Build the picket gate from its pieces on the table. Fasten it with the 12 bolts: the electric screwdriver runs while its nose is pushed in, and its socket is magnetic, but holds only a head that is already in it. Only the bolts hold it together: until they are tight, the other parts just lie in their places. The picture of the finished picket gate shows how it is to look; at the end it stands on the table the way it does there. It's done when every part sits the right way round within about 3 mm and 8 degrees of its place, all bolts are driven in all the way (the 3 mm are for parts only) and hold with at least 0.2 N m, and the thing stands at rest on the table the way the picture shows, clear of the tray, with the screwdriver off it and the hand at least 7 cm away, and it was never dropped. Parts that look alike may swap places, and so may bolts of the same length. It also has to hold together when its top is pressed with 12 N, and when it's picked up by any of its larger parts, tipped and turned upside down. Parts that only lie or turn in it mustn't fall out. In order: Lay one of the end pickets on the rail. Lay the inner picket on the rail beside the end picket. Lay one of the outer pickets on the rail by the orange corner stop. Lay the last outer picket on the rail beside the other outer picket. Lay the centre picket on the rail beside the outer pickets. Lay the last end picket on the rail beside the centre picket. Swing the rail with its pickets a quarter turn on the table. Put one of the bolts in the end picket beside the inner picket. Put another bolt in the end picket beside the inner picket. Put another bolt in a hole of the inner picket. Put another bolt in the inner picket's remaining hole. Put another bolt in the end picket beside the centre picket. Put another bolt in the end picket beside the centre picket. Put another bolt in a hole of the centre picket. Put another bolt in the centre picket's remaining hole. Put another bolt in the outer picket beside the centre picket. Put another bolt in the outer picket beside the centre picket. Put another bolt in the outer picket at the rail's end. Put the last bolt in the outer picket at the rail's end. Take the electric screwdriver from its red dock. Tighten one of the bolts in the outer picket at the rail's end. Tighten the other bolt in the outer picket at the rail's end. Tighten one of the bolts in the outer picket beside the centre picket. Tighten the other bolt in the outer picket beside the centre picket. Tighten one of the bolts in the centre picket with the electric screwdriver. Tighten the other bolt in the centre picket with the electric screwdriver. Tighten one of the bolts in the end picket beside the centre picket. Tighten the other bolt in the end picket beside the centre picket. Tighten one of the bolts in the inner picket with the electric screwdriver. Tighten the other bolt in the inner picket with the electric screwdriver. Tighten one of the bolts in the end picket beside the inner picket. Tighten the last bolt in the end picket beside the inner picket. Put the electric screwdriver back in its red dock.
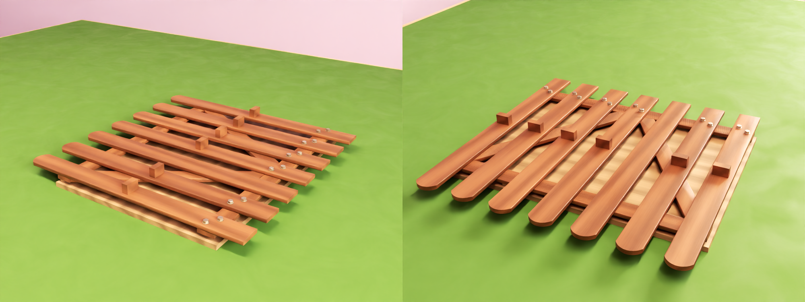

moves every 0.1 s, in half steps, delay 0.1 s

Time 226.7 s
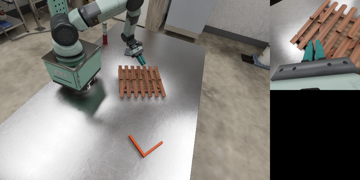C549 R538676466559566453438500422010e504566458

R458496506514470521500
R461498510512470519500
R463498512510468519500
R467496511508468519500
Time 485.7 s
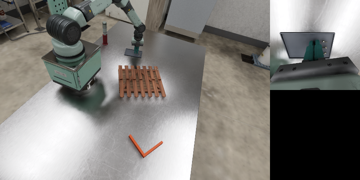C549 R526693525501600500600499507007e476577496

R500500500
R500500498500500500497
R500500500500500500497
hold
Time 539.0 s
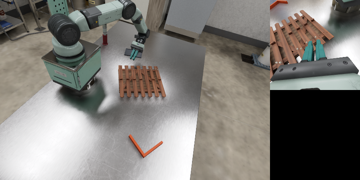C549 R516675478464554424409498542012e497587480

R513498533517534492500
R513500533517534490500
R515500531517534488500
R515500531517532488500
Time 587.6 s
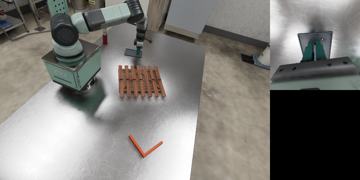C549 R530693522500600500500500400012e508584462

R498480498
R496476498
R492470499
R492470499
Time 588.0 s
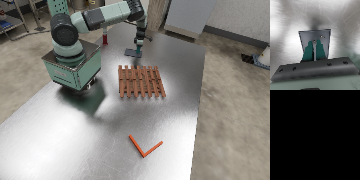C549 R530688522500600500500500400012e508580461

R490478499
R494486499
hold
hold
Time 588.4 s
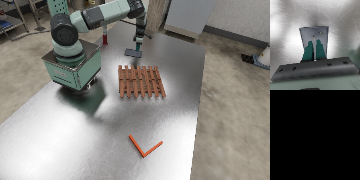C549 R528684521500600500500500400012e507576460

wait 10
R500502502
R502508502
R508514501
R518520502500498500500
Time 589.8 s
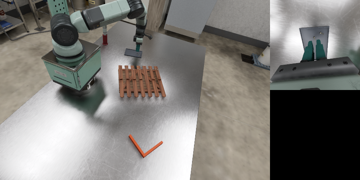C549 R528685522500600500500500400012e507576460

R524524504
R522524504
R516520502500498498500
R510514501
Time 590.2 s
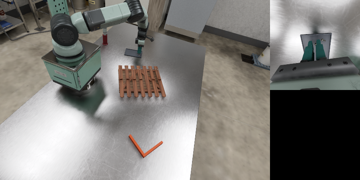C549 R533690522500600500501500400012e508582461

R504510502
R500510500
R500510500
hold
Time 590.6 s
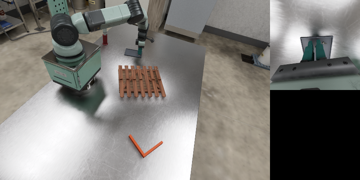C549 R534692522501600500502500400012e508584462

R500502500
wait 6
R500500500500500500488
hold
hold
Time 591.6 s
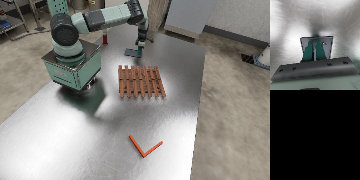C549 R534693522501600500502500400012e508585462

hold
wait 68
R500498500
R500488500
R498474498500502500500
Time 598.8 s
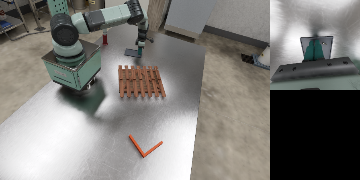C549 R534693522501600500502500400006e508585462

R495454488499508494500
R492442479501514488500
R485444467498520480500
R478452458498524476500
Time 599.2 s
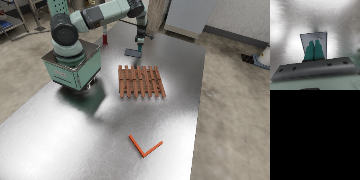C549 R532683519507600500495500400006e507575460

R475460454495526474500
R477468452493528475500
R478472456493528475500
R477476454491528475500e443454536
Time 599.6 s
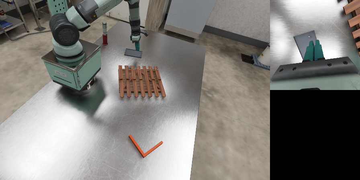C549 R527675510525597494475500403006e496556464

R475478454489528475500
R475482454489528475500
R475484454487530475500
R475486454486530475500
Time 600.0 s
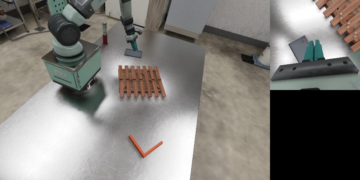C549 R522671500539590481456500410006e485548472

R476486456486528475500
R476490456484528477500
R476492456482528480500
R473492454482528480500
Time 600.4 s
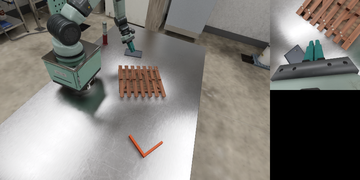C549 R517668491548579463439500421006e477547479

R474492456482528480500
R474496458480528482500
R474498458478528482500
R474500460478528484500
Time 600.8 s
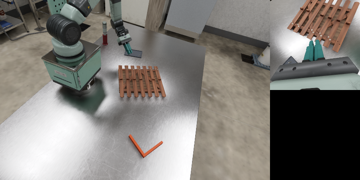C549 R512667481549566443424500435006e473552486

R474502460476528484500
R474504460477528486500
R474506460477528486500
R474506462475528488500
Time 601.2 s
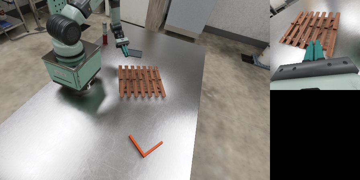C549 R506667473542550424412500452006e472560492

R476512464475528488500
R476516464475528490500
R476526464475528492500
R479534468477524494500
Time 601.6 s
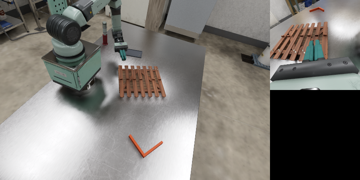C549 R501670465528532409404500470006e474572496

R483542474481518496500
R488544483488512497500
R495536492
R498526498
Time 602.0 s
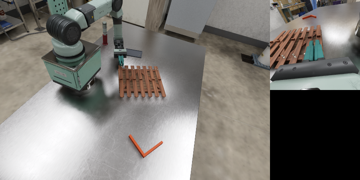C549 R498679461517520404402500482006e476587498

R500514500
hold
R500500500
hold
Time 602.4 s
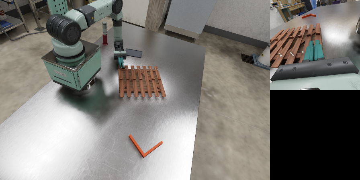C549 R498681460518520404402500482006e477591498

hold
R500500500500502500500
hold
hold
hold
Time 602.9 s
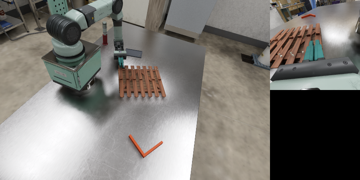C549 R498681460517520403401500483006e477591498

hold
R502502500
R502504500
R502504498
R502504498
R500506500
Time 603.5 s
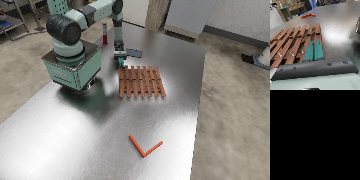C549 R498682460517520403401500483006e477591498

R500506500
R500506500
hold
R500504500
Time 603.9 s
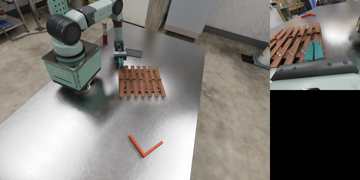C549 R498683460517520403401500483006e477592498

hold
R500502500
R500502500
R500504500
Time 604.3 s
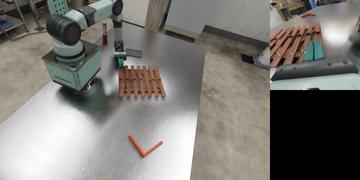C549 R498683460517520403401500483006e477593498

hold
R500500500
hold
R500500500
R500502500
R500504500
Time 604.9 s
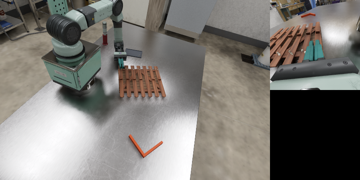C549 R498684460517520403401500483006e477593498

hold
R500502500
R500502500
hold
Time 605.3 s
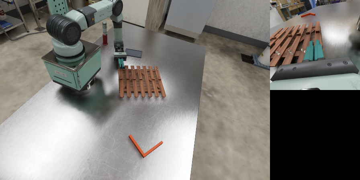C549 R498684460517520403401500483006e477594498

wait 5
R502502500
hold
R500504500
hold
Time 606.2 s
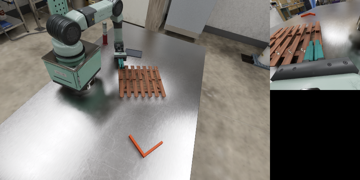C549 R498685460517520403401500483006e477594498

R500504500
hold
hold
hold
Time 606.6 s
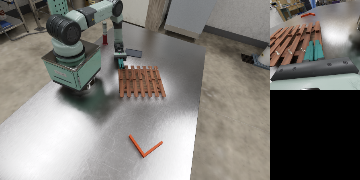C549 R498685460516520403401500483006e477595498

hold
R502502500
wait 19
R502500500500500500515
R502500500500500500506
hold
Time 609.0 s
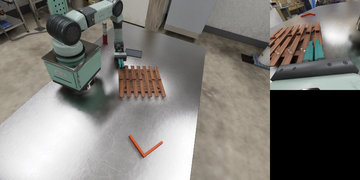C549 R498685460516520403401500483014e477595498

hold
hold
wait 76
R500492500
R498482498
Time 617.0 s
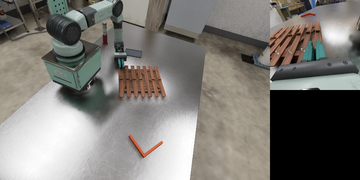C549 R498685460516520403401500483012e477595498

R498462504504494500500
R499442512506488501500
R498438522510480503500
R499444530515472505500
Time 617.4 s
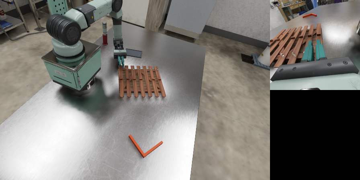C549 R498678461520522405402500479012e476586498

R500456536517468506500
R502466538517468508500
R502472536517468510500
R502476536517466510500
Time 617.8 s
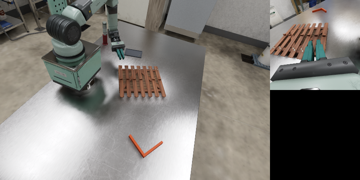C549 R498668468539534414409499458012e469569498

R501482534515466511500
R503484534515466513500
R507486531513466513500
R509486531514466515500
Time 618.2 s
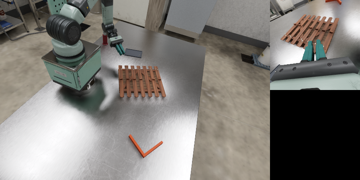C549 R498664475555547431422498438012e463557495

R509488531512466515500
R509490531510466515500
R509492531510466517500
R511494531510466517500
